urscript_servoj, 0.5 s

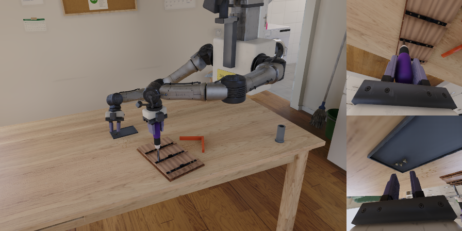R joints 49 28 -30 60 62 -76 135, 690 -304 44, 30 40 -87, -79 61 0, 28. L joints 92 16 -94 63 94 -87 -42, 652 88 195, 0 -1 -100, -100 -2 0, 34. Torso joints 435. Base. Camera 1193 999 763, -52 -74 -43, -81 59 -4
servoj([0.8550, 0.4945, -0.5223, 1.0400, 1.0798, -1.3335, 2.3505]) # right
rq_move(180) # right
servoj([1.5988, 0.2780, -1.6403, 1.1021, 1.6330, -1.5236, -0.7275]) # left
rq_move(163) # left
set_torso([0.435])
set_base([0.000, 0.000, 0.0000])

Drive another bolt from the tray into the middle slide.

servoj([0.8539, 0.4952, -0.5222, 1.0417, 1.0800, -1.3338, 2.3511]) # right
servoj([1.5899, 0.2795, -1.6403, 1.1047, 1.6281, -1.5161, -0.7254]) # left
rq_move(251) # left
